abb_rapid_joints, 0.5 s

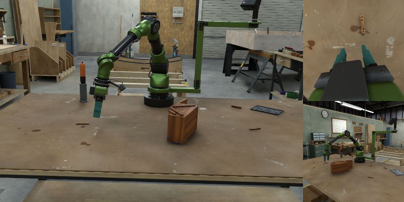R joints 12 40 -26 89 -4 56 30, 417 -274 69, 2 -17 -98, -99 -12 0, 50. Camera 1688 -30 473, -97 -1 -26, -1 100 3
MoveAbsJ [11.8,39.7,-25.7,89.4,-3.9,55.9,30.0], vmax, fine, tool0;
g_MoveTo 50.2;

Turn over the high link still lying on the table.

MoveAbsJ [16.1,43.1,-26.9,91.3,-1.2,46.9,30.9], vmax, fine, tool0;
